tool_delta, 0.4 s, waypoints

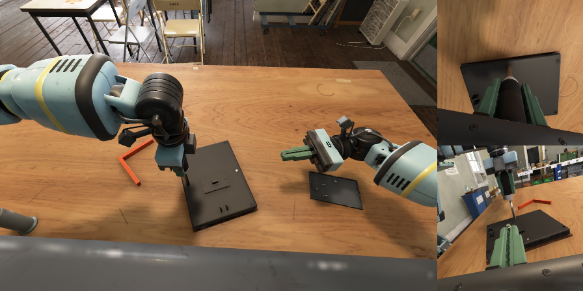R 183 420 273, -99 8 -13, -13 0 99, 2. L -95 411 237, 0 100 0, 4 0 100, 31. Base. Head 3 54. Camera 556, 0 81 59, 100 0 0

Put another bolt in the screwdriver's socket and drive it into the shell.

R500500500500500500502 L500499496501500493470 B500500500
